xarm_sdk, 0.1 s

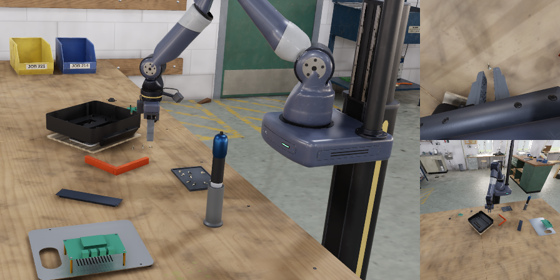R 463 -254 40, 0 0 -100, 29 96 0, 15. Base. Camera 1024 1420 664, -39 -86 -33, -92 39 8
arm.set_servo_cartesian([462.7, -253.5, 39.8, 179.9, -0.1, 163.4])
arm.set_gripper_position(114)
base.move(0.0, 0.0, 0.0)

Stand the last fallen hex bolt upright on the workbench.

arm.set_servo_cartesian([462.0, -254.3, 26.1, 179.9, -0.1, 162.4])
arm.set_gripper_position(76)
base.move(0.0, 0.1, 0.0)
